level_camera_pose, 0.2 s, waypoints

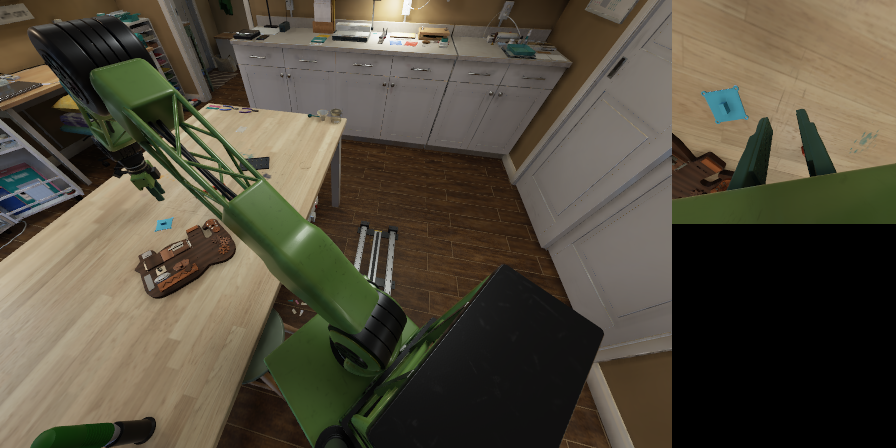R -709 649 665, -1 100 1, -38 -1 93, 32. Base. Camera 710, 0 78 63, 100 0 0
R323662416499600501462499593032 B500500500

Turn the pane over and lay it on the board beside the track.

B466546481
